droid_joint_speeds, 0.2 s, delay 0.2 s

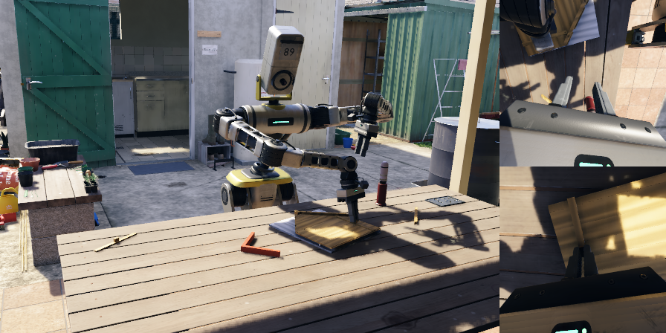R joints 75 -13 -97 67 -116 75 68, 440 157 39, 25 8 -97, 28 -96 0, 7. L joints 107 79 -86 129 -66 98 -47, 300 266 259, -4 -17 -98, -98 19 0, 39. Torso joints 369. Base. Camera 1786 -891 666, -88 40 -25, 41 91 3

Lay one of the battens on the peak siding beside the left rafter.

[0.00, 0.00, -0.01, 0.01, -0.01, -0.01, 0.01, 1.00, 0.00, 0.00, 0.00, 0.00, 0.00, 0.00, 0.00, 0.64, 0.000, 0.000, 0.000, 0.00]
